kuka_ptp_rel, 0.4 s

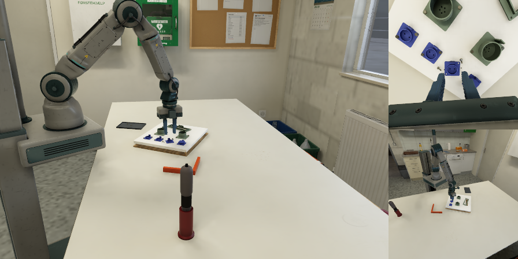R joints 32 40 20 117 -28 27 -64, 488 -122 86, 0 0 -100, 96 -29 0, 31. Torso joints 546. Base. Camera -253 -1186 569, 60 72 -34, 77 -64 2

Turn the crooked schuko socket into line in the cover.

PTP_REL {A1 -1.59, A2 0.53, A3 -1.85, A4 0.15, A5 1.03, A6 -1.35, A7 4.33}
